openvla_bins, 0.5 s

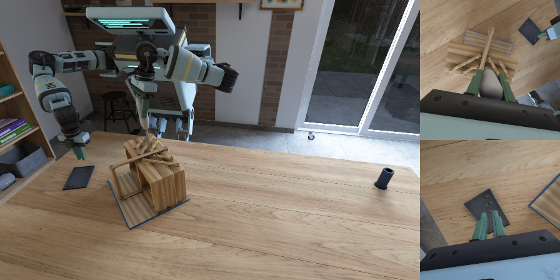R -578 75 1020, 0 84 54, 99 7 -11, 12. L -250 -100 828, -20 90 40, -61 -43 67, 33. Base. Camera 1468, 0 -84 -54

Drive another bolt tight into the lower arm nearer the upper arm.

126 133 132 128 67 89 28 128 128 128 128 128 128 0 128 128 128
